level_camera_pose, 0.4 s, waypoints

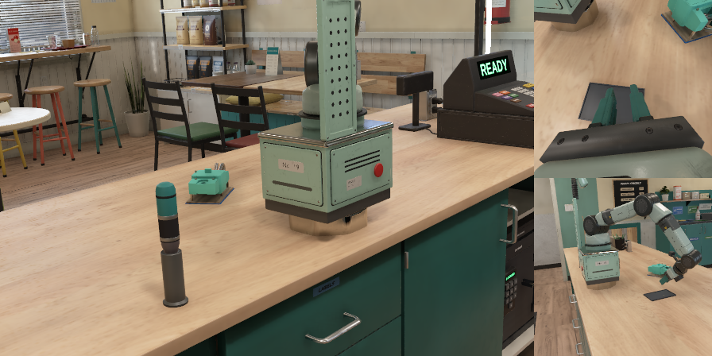R 135 472 2050, -34 65 -68, -92 -7 39, 27. Camera 552, -1 26 97, 100 5 0
R534618763466565432408493539027

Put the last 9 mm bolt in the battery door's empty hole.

R542627765460559430413500549027
